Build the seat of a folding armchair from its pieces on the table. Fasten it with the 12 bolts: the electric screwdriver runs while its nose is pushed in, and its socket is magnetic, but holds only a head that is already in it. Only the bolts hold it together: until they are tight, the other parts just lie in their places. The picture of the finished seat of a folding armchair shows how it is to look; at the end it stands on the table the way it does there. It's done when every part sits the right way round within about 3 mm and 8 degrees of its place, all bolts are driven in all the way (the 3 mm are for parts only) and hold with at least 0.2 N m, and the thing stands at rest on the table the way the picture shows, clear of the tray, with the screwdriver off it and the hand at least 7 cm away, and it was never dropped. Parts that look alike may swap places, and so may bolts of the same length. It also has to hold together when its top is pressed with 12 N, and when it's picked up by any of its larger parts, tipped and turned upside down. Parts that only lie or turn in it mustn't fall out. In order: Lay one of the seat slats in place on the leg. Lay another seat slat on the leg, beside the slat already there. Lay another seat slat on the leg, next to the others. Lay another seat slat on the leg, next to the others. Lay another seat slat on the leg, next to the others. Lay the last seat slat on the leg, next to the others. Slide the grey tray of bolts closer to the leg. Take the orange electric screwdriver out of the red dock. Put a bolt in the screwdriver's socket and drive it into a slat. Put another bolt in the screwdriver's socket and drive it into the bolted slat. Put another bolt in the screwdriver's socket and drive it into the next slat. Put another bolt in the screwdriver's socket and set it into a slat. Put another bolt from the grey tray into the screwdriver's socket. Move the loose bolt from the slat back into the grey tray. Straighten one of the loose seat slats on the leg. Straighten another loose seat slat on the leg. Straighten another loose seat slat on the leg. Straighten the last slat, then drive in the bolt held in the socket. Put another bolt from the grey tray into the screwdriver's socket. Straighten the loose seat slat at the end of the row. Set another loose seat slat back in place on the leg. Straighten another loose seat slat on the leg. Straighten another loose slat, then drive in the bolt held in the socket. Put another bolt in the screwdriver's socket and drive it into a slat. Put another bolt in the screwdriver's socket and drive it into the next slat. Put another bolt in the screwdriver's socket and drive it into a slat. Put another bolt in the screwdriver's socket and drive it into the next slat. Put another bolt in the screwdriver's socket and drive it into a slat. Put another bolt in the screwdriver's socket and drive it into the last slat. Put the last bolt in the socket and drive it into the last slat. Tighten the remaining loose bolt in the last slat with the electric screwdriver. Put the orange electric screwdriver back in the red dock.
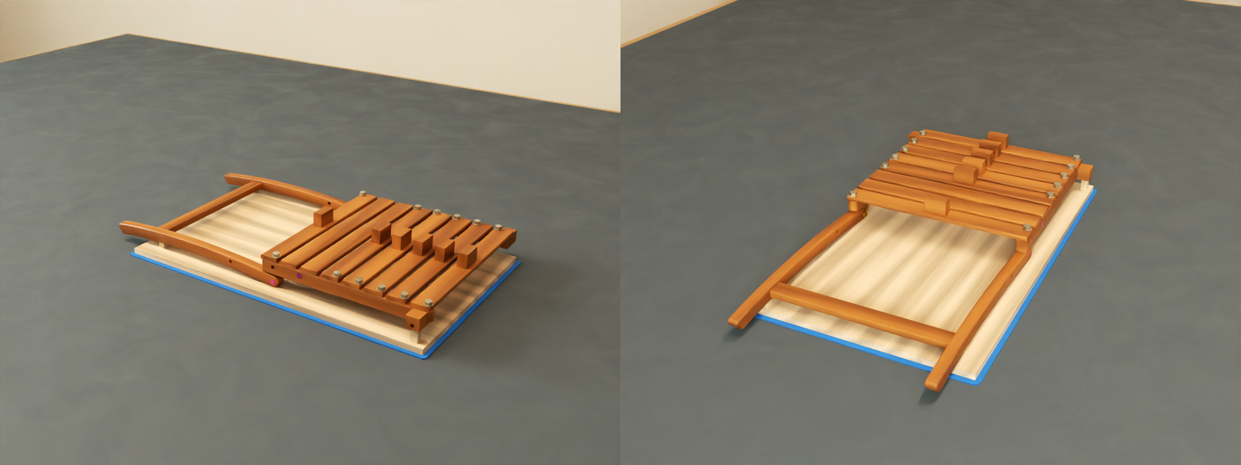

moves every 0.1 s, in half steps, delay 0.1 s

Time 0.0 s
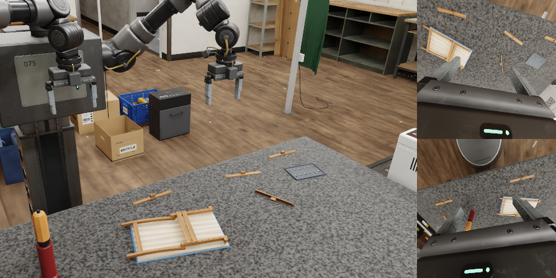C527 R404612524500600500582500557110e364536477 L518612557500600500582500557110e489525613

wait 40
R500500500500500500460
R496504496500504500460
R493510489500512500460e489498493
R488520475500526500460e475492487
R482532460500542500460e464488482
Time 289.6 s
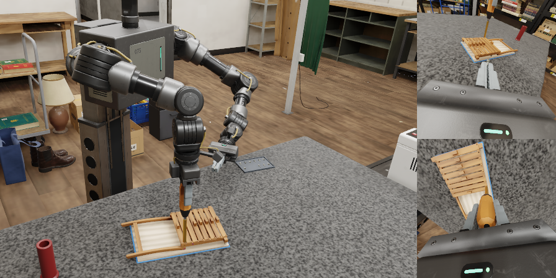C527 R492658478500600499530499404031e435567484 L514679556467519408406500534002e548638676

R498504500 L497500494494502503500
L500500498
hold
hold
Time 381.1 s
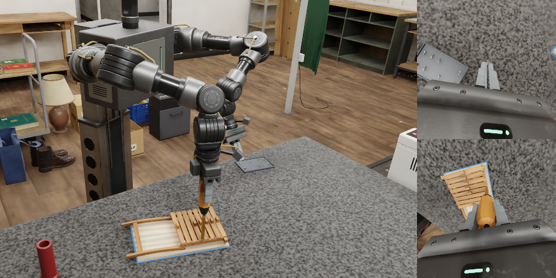C527 R506658482500600500529500404031e448568490 L540683583532583454418500443002e556587651

L455494449465562486500e525572591
L453494445459560490500e516600598
L450494441451556491500
L448494440446554495500
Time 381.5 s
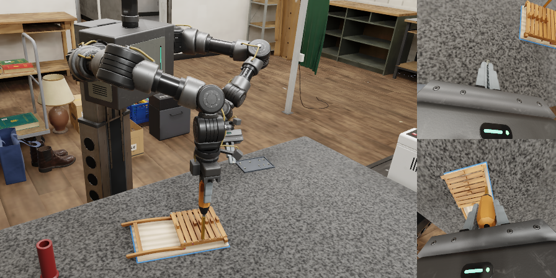C527 R506658482500600500529500404031e448568490 L530682572513567427402499482002e559605667

L446490436444552500500
L446492438443550504500
L449492445447546507500
L454490455455538510500
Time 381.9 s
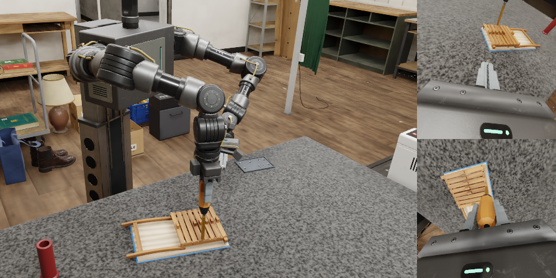C527 R506658482500600500529500404031e448568490 L520681560484536408401500517002e555622670

L467492469469528509500
L478496482481518506500
hold
hold
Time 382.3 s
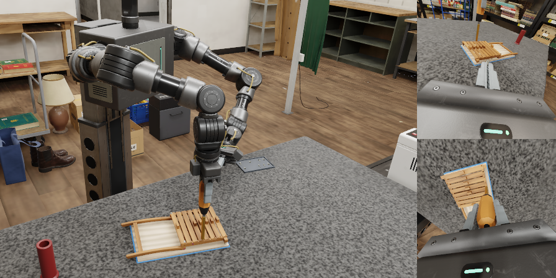C527 R506658482500600500529500404031e448568490 L514679555467517407406500534002e552629666

hold
hold
L500502498500502500500
hold
hold
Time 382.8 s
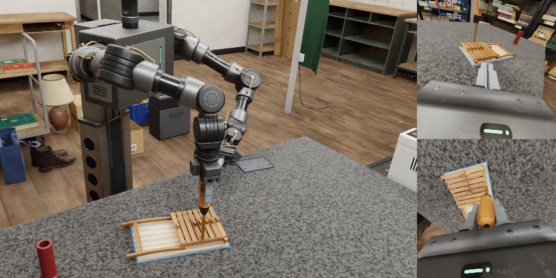C527 R506658482500600500529500404031e448568490 L514680554466516407406500535002e552629666

hold
hold
hold
hold
L500500500
hold
hold
hold
L500500500
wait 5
R500502502
R500484502
R498466502
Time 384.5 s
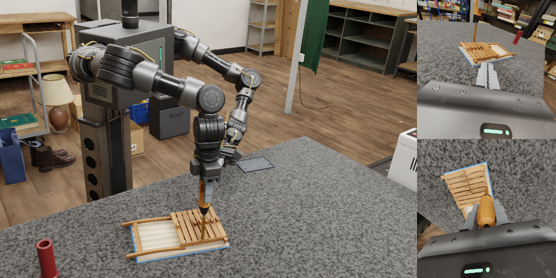C527 R506658482500600499529499404031e448568490 L514680554466516408406500535002e552629666

R486468497
R473482493
R453496487
R443498482
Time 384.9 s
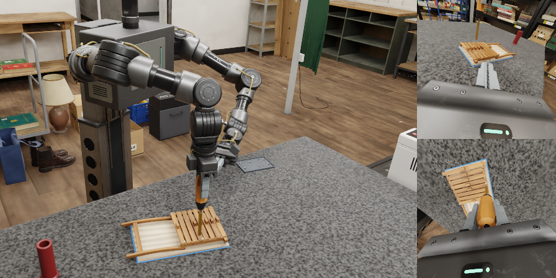C527 R501654481500600500530500404031e443565488 L514679554466516408406500535002e552629666

R447498483
R461496488
R480496496
R494496499
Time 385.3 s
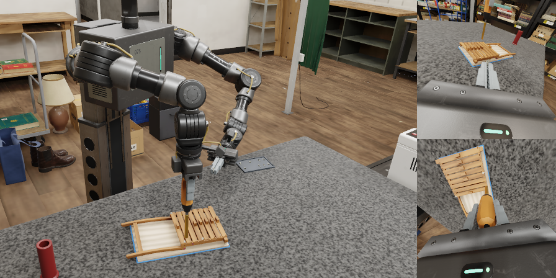C527 R493654478500600500529500404031e435564485 L514679554466516408406500535002e552629666

hold
hold
hold
hold
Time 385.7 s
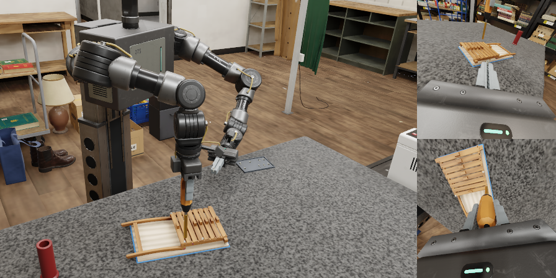C527 R492654478500600500529500404031e435564485 L514680554466516408406500535002e552629666

hold
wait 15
R500500502
R498504502
R498508500
